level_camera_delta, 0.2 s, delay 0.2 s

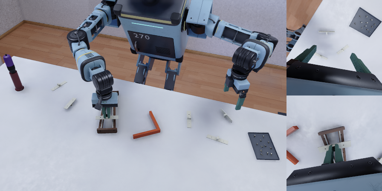R -170 895 866, -1 100 0, -100 -1 -4, 7. L 389 783 863, 0 100 0, 19 1 -98, 110. Base. Camera 965, 0 67 75, 100 0 0

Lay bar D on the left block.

R500518499500500500493 B500500500
